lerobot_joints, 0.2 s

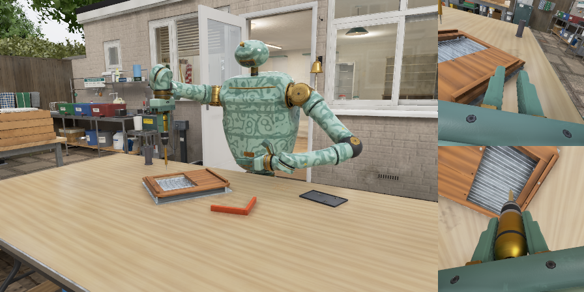R joints 112 26 -90 76 -123 120 89, 582 -154 1022, 0 0 -100, 98 18 0, 30. L joints 23 51 -41 112 147 -55 103, 378 84 874, 0 -100 -8, -100 0 0, 18. Torso joints 259. Base. Camera 1456 730 1182, -80 -56 -19, -57 82 -2
{"right_j1.pos": 111.8, "right_j2.pos": 26.5, "right_j3.pos": -89.9, "right_j4.pos": 76.1, "right_j5.pos": -122.5, "right_j6.pos": 119.9, "right_j7.pos": 89.4, "right_grip.pos": 27, "left_j1.pos": 23.0, "left_j2.pos": 50.6, "left_j3.pos": -40.7, "left_j4.pos": 112.5, "left_j5.pos": 147.2, "left_j6.pos": -55.1, "left_j7.pos": 103.4, "left_grip.pos": 16, "t1.pos": 258.5, "forward.pos": 0.0, "left.pos": 0.0, "turn_left.pos": 0.0}

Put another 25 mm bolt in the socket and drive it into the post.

{"right_j1.pos": 111.1, "right_j2.pos": 26.8, "right_j3.pos": -91.7, "right_j4.pos": 68.3, "right_j5.pos": -122.5, "right_j6.pos": 117.8, "right_j7.pos": 82.2, "right_grip.pos": 16, "left_j1.pos": 22.9, "left_j2.pos": 50.6, "left_j3.pos": -40.6, "left_j4.pos": 112.5, "left_j5.pos": 147.3, "left_j6.pos": -55.2, "left_j7.pos": 103.4, "left_grip.pos": 16, "t1.pos": 258.6, "forward.pos": -0.1, "left.pos": -0.3, "turn_left.pos": 0.0}
